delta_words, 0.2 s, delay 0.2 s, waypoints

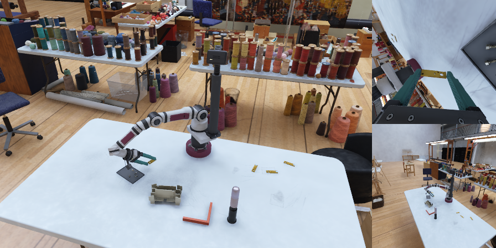R -220 1110 1282, 73 60 33, -67 71 20, 67. Camera 1174, 0 55 84, 100 0 0

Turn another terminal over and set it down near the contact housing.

R right 16 down 2 near 36 tipaway 16 cw 16 tipleft 7 close 8
